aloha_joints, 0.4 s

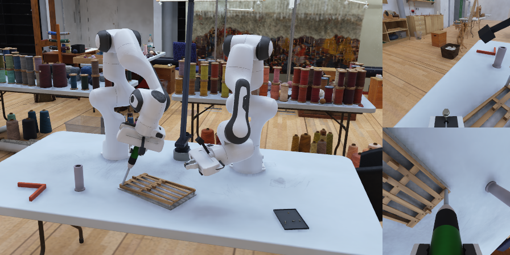R joints 40 8 -1 128 -17 63 -154, 457 -98 196, -7 -39 -92, 40 -85 34, 32. L joints 13 10 -3 147 124 66 19, 536 150 188, 50 -85 -19, -86 -51 1, 2. Camera 1976 466 808, -93 -20 -30, -21 98 2
[0.219, 0.179, -0.045, 2.564, 2.171, 1.152, 0.340, 0.02, 0.695, 0.145, -0.021, 2.230, -0.301, 1.102, -2.683, 0.41]

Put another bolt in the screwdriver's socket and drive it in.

[0.219, 0.179, -0.045, 2.564, 2.172, 1.153, 0.340, 0.00, 0.712, 0.185, -0.008, 2.164, -0.313, 1.179, -2.662, 0.00]
